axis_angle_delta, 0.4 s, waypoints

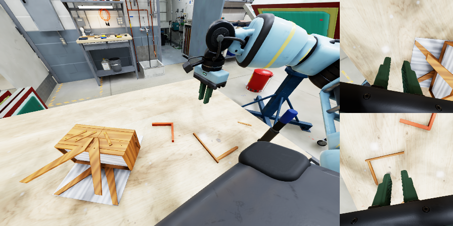R 447 -342 280, 0 0 -100, 100 -2 0, 19. L 446 342 237, 0 0 -100, 71 -71 0, 22. Base. Head -30 42. Camera 192 -41 541, 64 -37 -67, -50 -87 0

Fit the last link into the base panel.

left position: 0.0 0.0 0.1; rotation: -0.94 0.33 0.08 0.7
base: -0.4 -7.0 -1.6
